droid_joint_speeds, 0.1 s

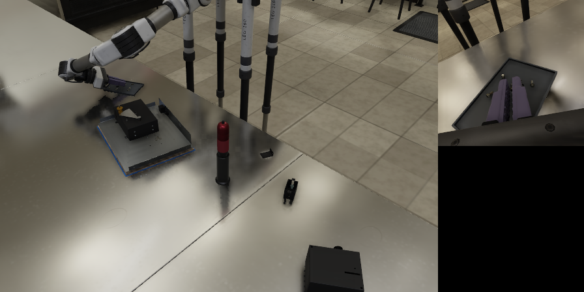R joints 3 78 117 78 51 108 135, 485 -241 32, -73 53 -44, 59 81 1, 6. Torso joints 675. Base. Camera 1429 884 856, -64 -42 -64, -55 83 0

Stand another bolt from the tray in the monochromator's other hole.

[-0.26, 0.36, 0.01, 0.52, 0.15, -0.42, -0.68, 1.00, 0.001, 0.000, 0.000, 0.00]
